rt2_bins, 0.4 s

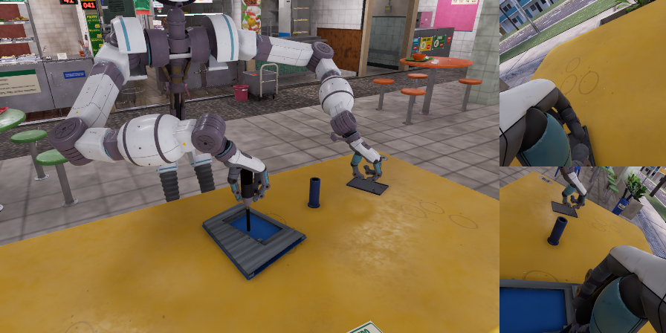R 684 15 939, -5 -2 -100, 17 98 -3, 23, tips 21 30 153, 33 71 154, 9 77 155. L 595 584 811, 6 -2 -100, -87 -49 -4, 0, tips 24 -43 133, 27 -73 135, 9 -54 93. Base. Camera 1529 -368 1458, -83 38 -42, 43 90 -3

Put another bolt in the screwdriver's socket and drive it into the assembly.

0 128 128 128 128 128 128 236 128 128 128 128 128 128 128 128 128 125 157 117 119 124 182 255 128 128 128 128 128 128 128 128 128 128 128 128
